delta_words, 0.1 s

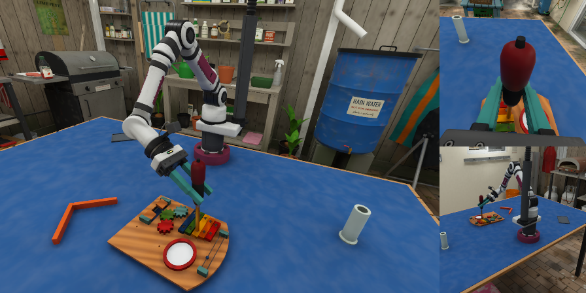R -18 322 375, 74 49 -46, -52 -1 -85, 29. Camera 485, 3 46 89, 100 -7 0

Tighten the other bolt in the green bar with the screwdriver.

R left 1 away 1 tipaway 1 tipleft 1 close 10
